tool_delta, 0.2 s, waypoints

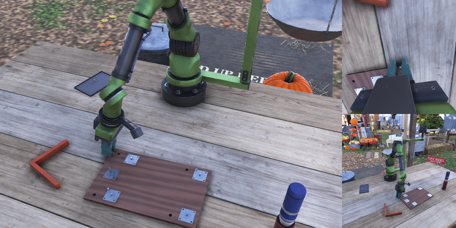R -199 719 708, -20 98 6, 32 0 95, 16. Camera 1502, -1 64 77, 100 1 0

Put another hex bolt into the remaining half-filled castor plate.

R500501501500500500501
